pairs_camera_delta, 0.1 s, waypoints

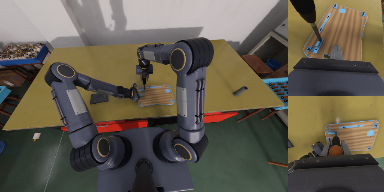R 3 -128 727, 0 51 86, 100 -7 4, 34. L -6 -5 810, 72 9 68, 35 80 -48, 0. Base. Camera 719, 0 -51 -86

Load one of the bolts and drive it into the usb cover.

R: position x=+0 y=-4 z=-7 rotation rx=+0.2 ry=+0.0 rz=+0.6 grip=-10 | L: position x=-1 y=+2 z=+3 rotation rx=-0.2 ry=+0.1 rz=+0.6 | base forward=+0 left=+1 turn_left=+0.0
